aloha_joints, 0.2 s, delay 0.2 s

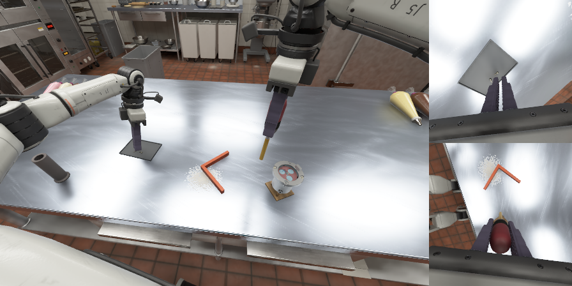R joints 106 9 -86 71 -77 101 -15, 492 -11 258, 0 0 -100, 98 -18 0, 36. L joints 75 51 -77 62 -100 103 -29, 480 455 49, -28 8 -96, -61 -78 11, 8. Torso joints 305. Base. Head 18 45. Camera 148 25 516, 67 22 -71, 31 -95 0
[1.307, 0.886, -1.350, 1.083, -1.750, 1.804, -0.498, 0.06, 1.847, 0.149, -1.500, 1.244, -1.349, 1.762, -0.270, 0.28, 0.305, 0.000, 0.000, 0.000, 0.315, 0.786]

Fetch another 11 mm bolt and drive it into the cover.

[1.297, 0.858, -1.411, 1.033, -1.863, 1.779, -0.447, 0.07, 1.849, 0.149, -1.499, 1.245, -1.347, 1.763, -0.269, 0.20, 0.305, 0.000, 0.000, 0.000, 0.314, 0.786]
